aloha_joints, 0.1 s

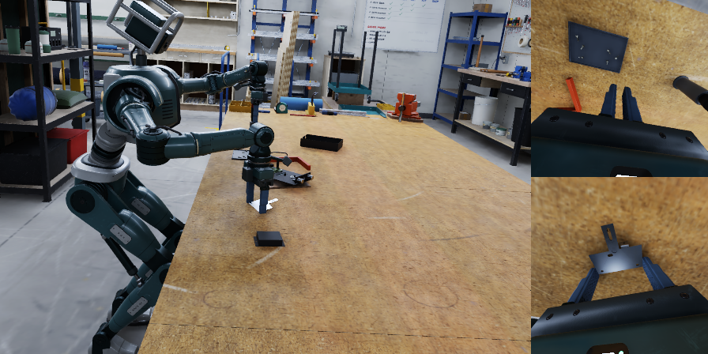R joints 63 68 -61 97 -99 94 1, 450 -391 12, 0 1 -100, 43 -90 -1, 77. L joints 87 56 -68 105 -86 109 -130, 439 270 142, 0 0 -100, 0 100 0, 12. Torso joints 238. Base. Camera 420 -1716 511, 4 95 -30, 100 -2 6
[1.518, 0.971, -1.190, 1.833, -1.509, 1.901, -2.274, 0.11, 1.092, 1.178, -1.063, 1.693, -1.731, 1.649, 0.016, 0.70, 0.238, 0.000, 0.000, 0.000]

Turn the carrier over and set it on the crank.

[1.518, 0.971, -1.190, 1.833, -1.509, 1.901, -2.274, 0.11, 1.094, 1.179, -1.061, 1.693, -1.729, 1.652, 0.016, 0.63, 0.238, 0.000, 0.000, 0.000]
